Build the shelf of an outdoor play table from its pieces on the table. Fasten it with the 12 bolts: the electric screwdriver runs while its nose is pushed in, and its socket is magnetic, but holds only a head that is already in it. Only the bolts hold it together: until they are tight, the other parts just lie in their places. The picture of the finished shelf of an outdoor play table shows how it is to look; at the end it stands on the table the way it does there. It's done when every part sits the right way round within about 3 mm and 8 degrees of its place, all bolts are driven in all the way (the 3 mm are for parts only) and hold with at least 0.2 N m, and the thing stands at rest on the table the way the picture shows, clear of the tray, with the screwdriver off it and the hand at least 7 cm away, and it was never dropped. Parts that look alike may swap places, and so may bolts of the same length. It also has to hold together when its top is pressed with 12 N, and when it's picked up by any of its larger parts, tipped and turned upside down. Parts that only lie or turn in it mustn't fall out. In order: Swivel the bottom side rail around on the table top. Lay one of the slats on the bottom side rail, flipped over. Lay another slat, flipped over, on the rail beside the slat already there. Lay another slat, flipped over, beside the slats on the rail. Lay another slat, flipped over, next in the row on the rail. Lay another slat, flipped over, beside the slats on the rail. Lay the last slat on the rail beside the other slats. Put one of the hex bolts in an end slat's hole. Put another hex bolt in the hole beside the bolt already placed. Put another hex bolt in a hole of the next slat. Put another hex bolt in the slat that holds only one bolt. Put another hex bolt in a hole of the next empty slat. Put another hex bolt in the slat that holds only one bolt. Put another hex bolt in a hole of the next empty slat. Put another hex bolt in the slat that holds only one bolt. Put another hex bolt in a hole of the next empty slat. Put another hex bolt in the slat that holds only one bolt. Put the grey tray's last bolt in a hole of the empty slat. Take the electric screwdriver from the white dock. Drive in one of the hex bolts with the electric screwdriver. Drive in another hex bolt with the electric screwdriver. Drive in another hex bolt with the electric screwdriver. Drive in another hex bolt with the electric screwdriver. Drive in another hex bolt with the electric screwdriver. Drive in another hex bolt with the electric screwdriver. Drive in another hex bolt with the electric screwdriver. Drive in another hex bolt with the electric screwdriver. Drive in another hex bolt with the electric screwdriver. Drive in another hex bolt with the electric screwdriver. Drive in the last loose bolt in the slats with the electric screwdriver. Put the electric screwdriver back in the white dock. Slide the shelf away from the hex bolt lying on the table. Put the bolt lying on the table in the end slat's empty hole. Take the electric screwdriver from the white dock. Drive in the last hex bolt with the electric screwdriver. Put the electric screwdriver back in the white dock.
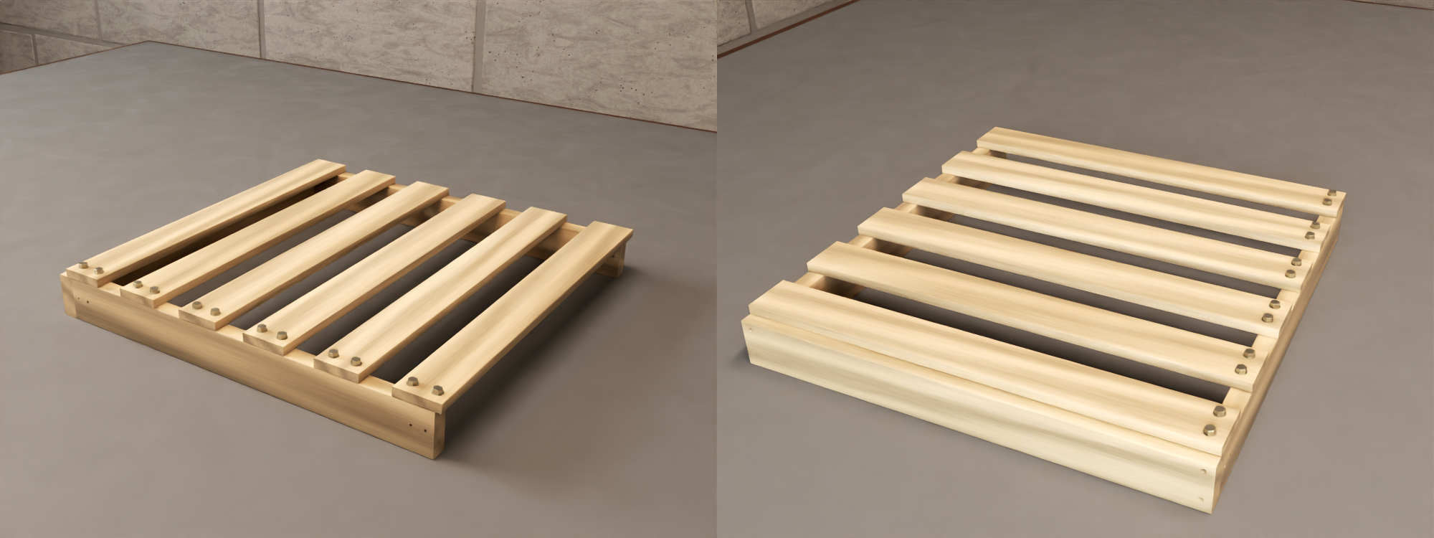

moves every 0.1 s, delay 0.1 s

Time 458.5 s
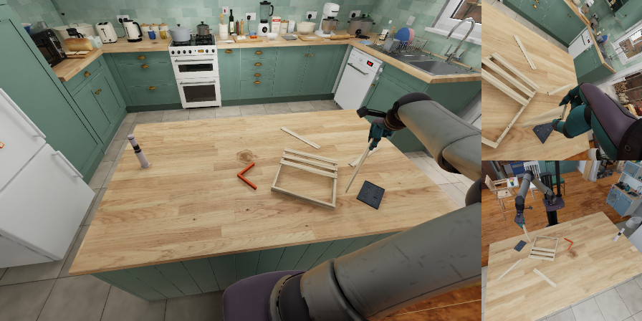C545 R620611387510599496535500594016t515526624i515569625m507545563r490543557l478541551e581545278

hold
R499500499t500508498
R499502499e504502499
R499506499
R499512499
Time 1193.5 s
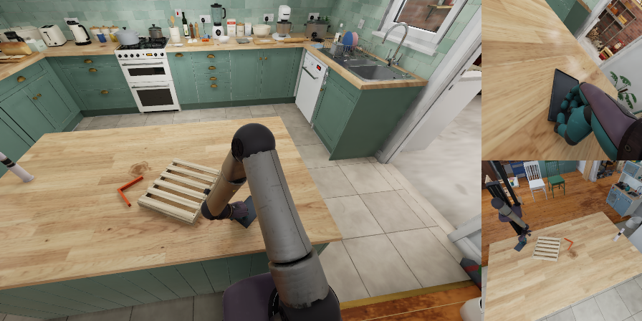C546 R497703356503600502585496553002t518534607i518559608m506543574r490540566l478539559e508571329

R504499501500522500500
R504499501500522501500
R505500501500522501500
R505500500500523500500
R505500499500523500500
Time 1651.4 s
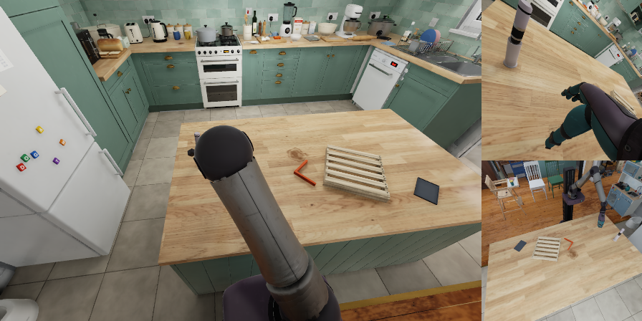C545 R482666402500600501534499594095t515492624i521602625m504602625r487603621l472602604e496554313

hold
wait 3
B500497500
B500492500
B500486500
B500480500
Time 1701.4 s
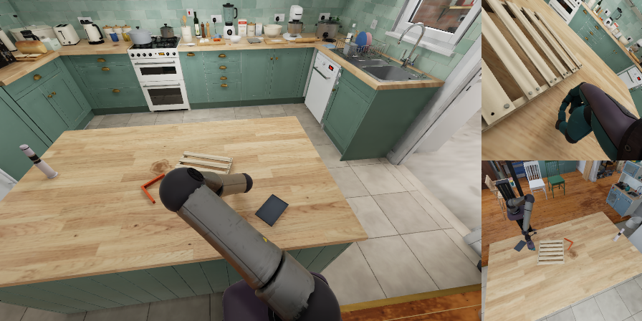C545 R495695391499600503468497595000t517540606i519553608m506544568r490541560l479540554e471584313

R536502491500462501500
R536503492500462501500
R533506493500465501500
R529507494500470501500
R522509495500477501500
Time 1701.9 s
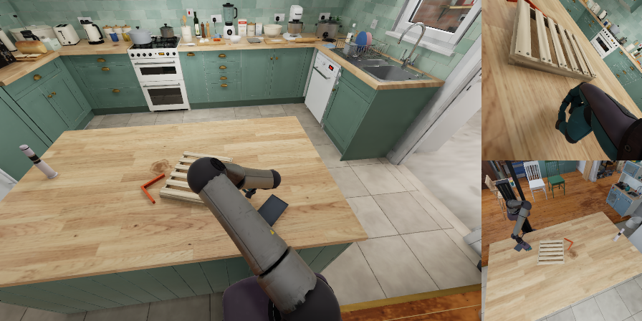C545 R511698387498600503424496565000t517540606i519553608m506544568r490541560l479540554e484592328

R515509496500485501500
R508509498499492500500
R504507499
R501505500
R501503500
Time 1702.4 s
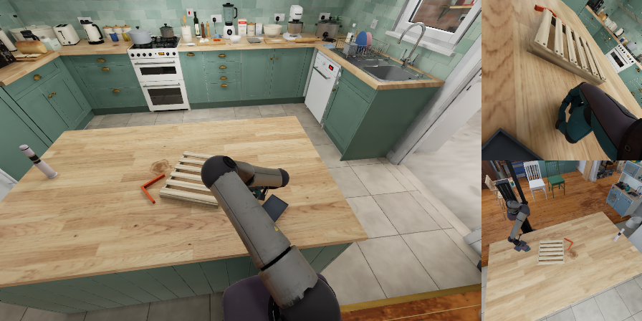C545 R515702386497600501415497553000t517540606i519553608m506544568r490541560l479540554e488596332

hold
hold
Rt500501500i500499500
Rt500499500i500501500
Rt500497500i500503500
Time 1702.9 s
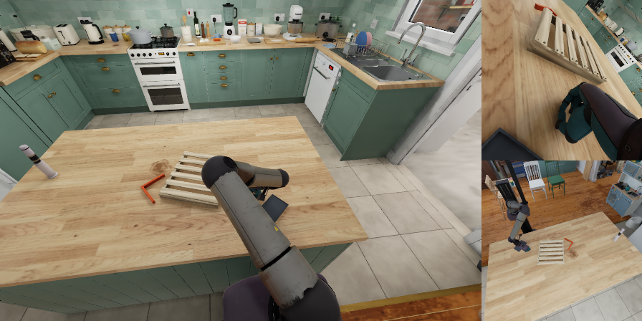C545 R515702386497600502416497554000t517540606i519553608m506544568r490541560l479540554e488597332

Rt500495501i499505500
Rt500496500i499505500m500500502r500500502l500500502
Rm500499503l500499502
Rm500499504r500500503l500499504
Rm500499504
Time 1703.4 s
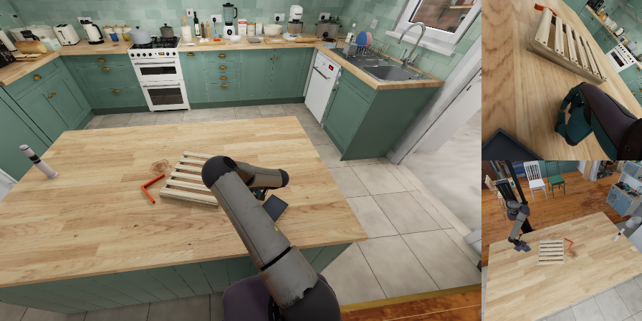C545 R515702386497600501416497554001t517535606i518559608m506543571r490541562l478539557e488597332

Rm500500502r500500502
Rm500500502r500500502l500500501
hold
Rr500499501
Rm500501501r500499501l501500501
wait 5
R501498499500503501500e497501498
R501497499500509501500
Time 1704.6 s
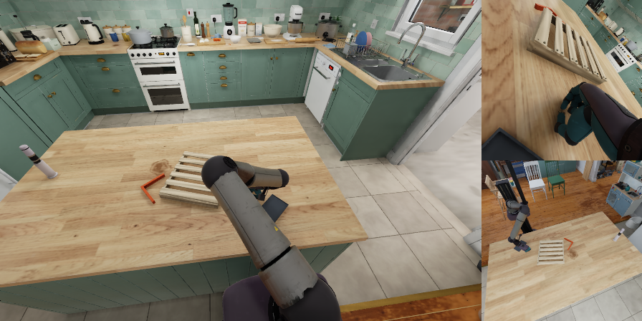C545 R515702387497600501416497554001t517535606i518559608m507544574r490540566l479539560e488597332

R501496499499517502500
R500495499498524502500
R500496498497531503500
R500496497497535503500e486485484
R501496497498538504500
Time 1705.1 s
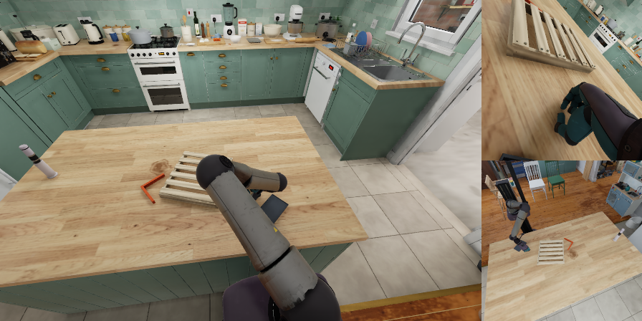C545 R515701386494600500438496578001t517535606i518559608m507544574r490540566l479539560e486593329

R501497497499538504500
R501497498499538504500
R501498498499538504500
R500497498500538504500
R500498497500538504500
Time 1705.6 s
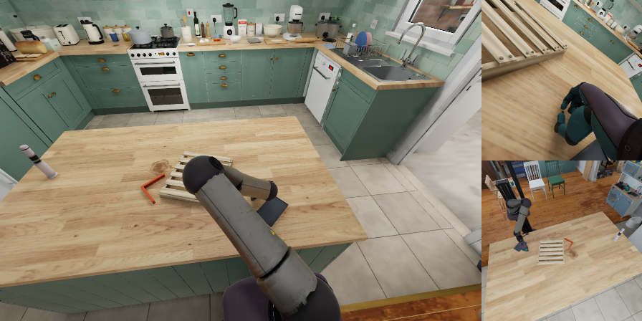C545 R515700386487599504498496600001t517535606i518559608m507544574r490540566l479539560e479585320

R500498497501537504500e481496476
R501499496501537504500e476504473
R500499497501537503500e474508472
R500498497502538503500
R499497498503538503500
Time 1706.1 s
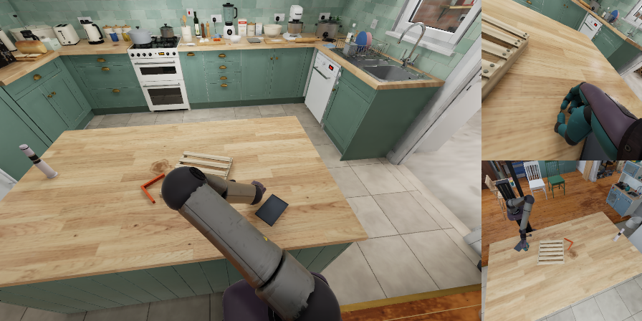C545 R514699385485598511548497588001t517535606i518559608m507544574r490540566l479539560e472585311

R499498497503538503500
R499498497503538503500e506488499
R499499497503538502500e515484509
R500498498504538501500e523483518
R499499498505538501500e527485523
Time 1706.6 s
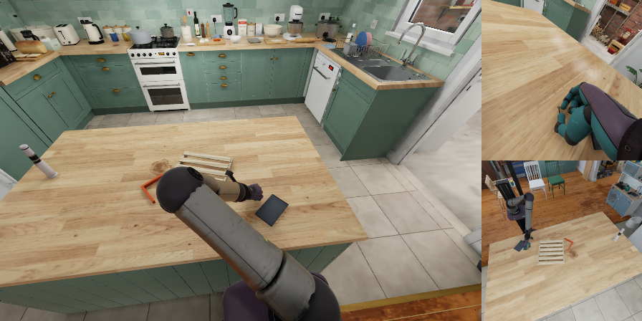C545 R512698385492597524591497541001t517535606i518559608m507544574r490540566l479539560e472579310

R499499498505538501500e530490527
R498499498505537500500e531495530
R498499498504538500500e532500532
R498499498504538499500e532506533
R499500498504538499500e533511534
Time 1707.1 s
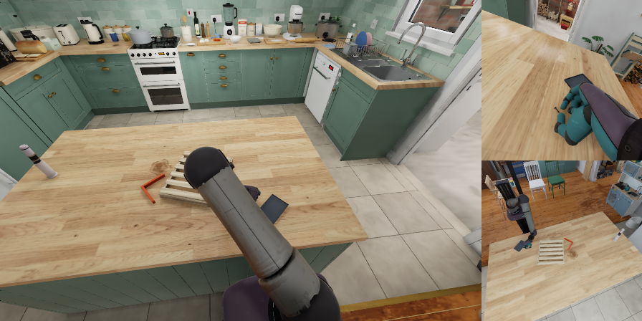C545 R513699384507595531599497489001t517535606i518559608m507544574r490540566l479539560e484577319

R499501498504536499500e532515532
R499501499503532499500e530517529
R500502499502526499500e525517524
R500502499501518499500e519513517
R501502499501510500500
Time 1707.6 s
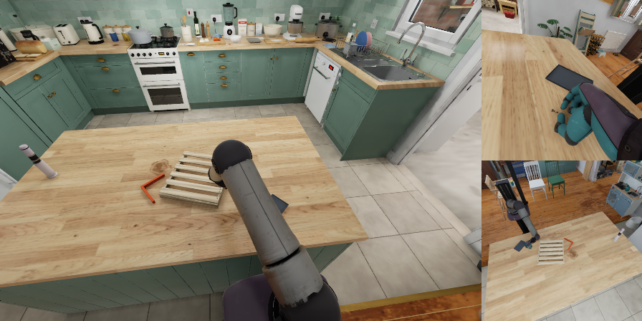C545 R513699384525593528580497440001t517535606i518559608m507544574r490540566l479539560e498584334

hold
hold
R501500499500500500500
hold
hold
R500499499
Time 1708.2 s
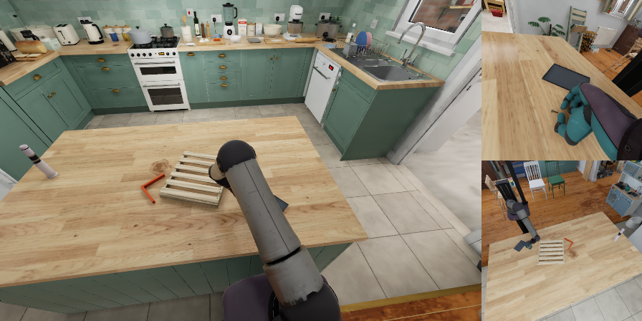C545 R513700384526593527578497437001t517535606i518559608m507544574r490540566l479539560e499585335

hold
hold
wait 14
R502500500e505501503
R503500501500499500500
R506500504500498500500e510501506
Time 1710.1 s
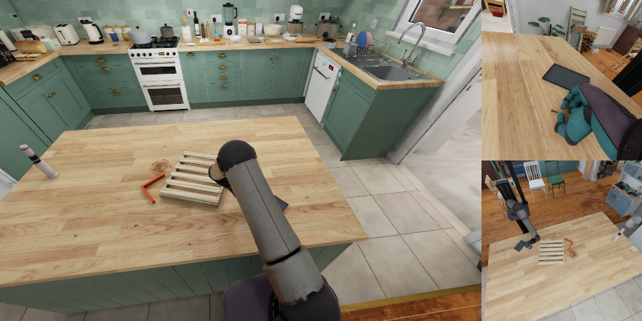C545 R513700384526593528578497438001t517535606i518559608m507544574r490540566l479539560e500585335

R508500506500497500500
R509501508500496500500
R508502507500496500500
R506503506500496500500
R504504504
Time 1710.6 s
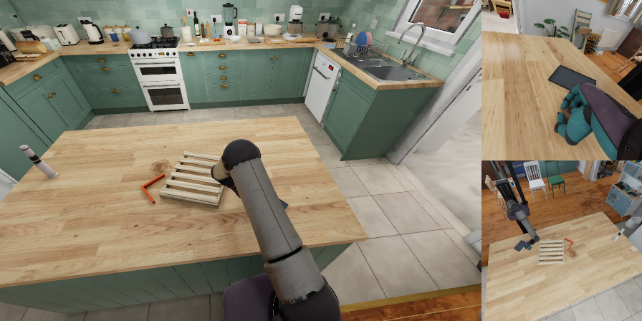C545 R516701387524593529581496442001t517535606i518559608m507544574r490540566l479539560e503586337

R503504502
R502504500
hold
R501502499
hold
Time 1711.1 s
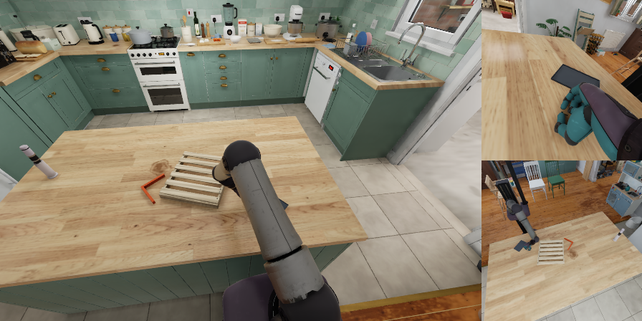C545 R517703387524593529582496443001t517535606i518559608m507544574r490540566l479539560e503587338

hold
hold
Rt500499501
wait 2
Rt500504501i501495500
hold
Ri501495500
R501500499t500499500
Rt500499499i500499499m500500499r500500499l500500499
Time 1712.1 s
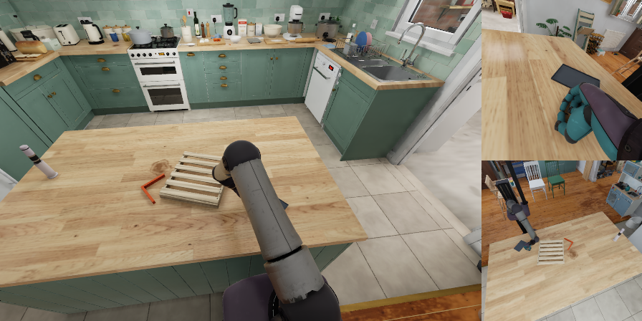C545 R517703388524593529582497443000t518538607i519555608m507544574r490540566l479539560e503587338

Rm500500497r500500498l500500498
Rt500501499i500498499r500500497
Rm500500497l500501498
hold
hold
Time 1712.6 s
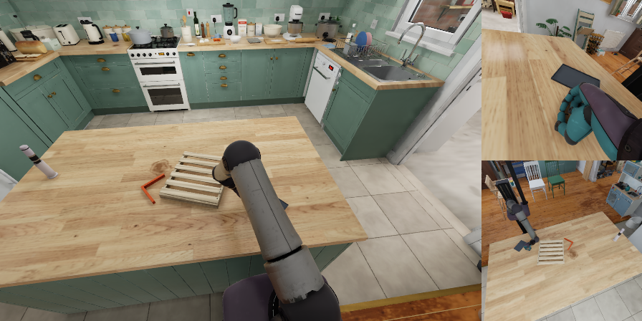C545 R517703387524593529582496443000t518537606i519554608m507544571r490540563l478540557e503588338

Rl501500499
Rr500501499
hold
hold
R501499499m500500499
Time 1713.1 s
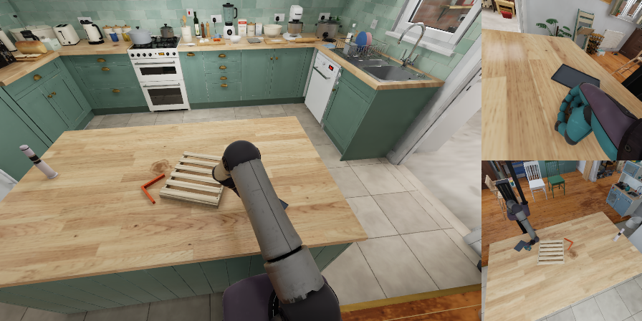C545 R517703387524593529582496443000t518537606i519553608m507544570r490541562l479540556e503588338

R501497499
R501495499
R501492500
R501490500
R501491499
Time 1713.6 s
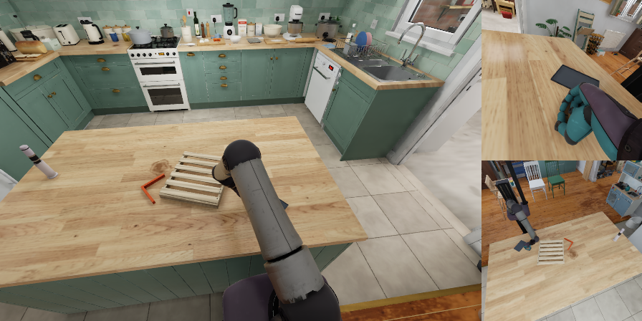C545 R517701387524593529582496443000t518537606i519553608m507544569r490541562l479540556e503586337

hold
hold
Rt500501500
hold
hold
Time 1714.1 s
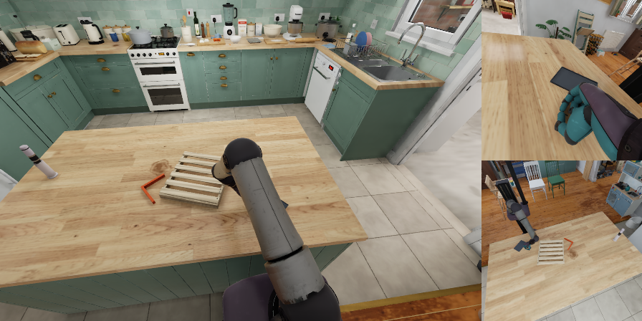C545 R517699387524593529582496443000t518537606i519553608m507544569r490541562l479540556e504585337

Ri500498499
hold
hold
hold
hold
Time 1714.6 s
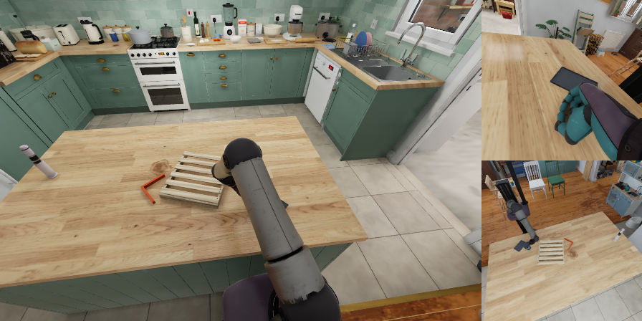C545 R517700387524593529582496443000t518537606i519553608m507544569r490541562l479540556e504585337

R501498500
hold
R499497499501498500500
R495496497501496500500
R488492493503490499500
R480489490506483498500
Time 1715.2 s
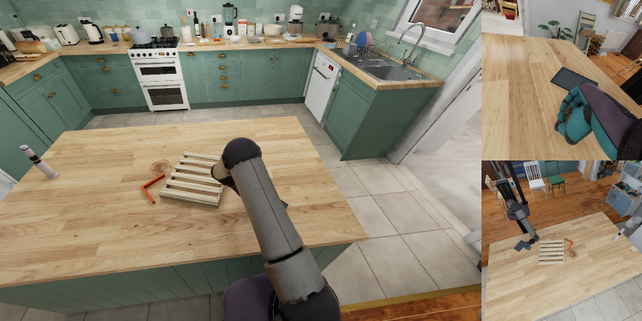C545 R516699387523592530584497445000t518537606i519553608m507544569r490541562l479540556e503584336

R471486485510476496500
R465485482514471495500
R462485480518469495500
R463486480521469496500
R465488480523470498500
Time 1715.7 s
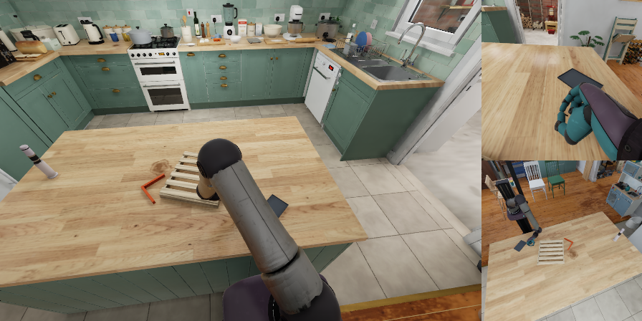C545 R501692381512583555598498482000t518537606i519553608m507544569r490541562l479540556e491575323

R467489481525471500500
R470490481526472502500
R472491482527473504500
R474493483528474507500
R475494484528475509500
